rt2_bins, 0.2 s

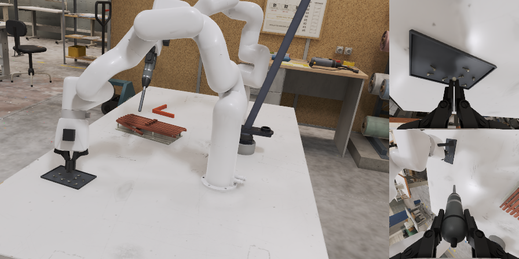R 397 128 355, -6 65 -76, 7 -76 -65, 35. L 530 488 51, -8 30 -95, -96 -26 0, 2. Camera -16 1429 593, 15 -93 -35, -97 -20 10

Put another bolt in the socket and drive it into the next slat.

0 128 128 128 128 128 128 198 120 121 149 117 123 128 255
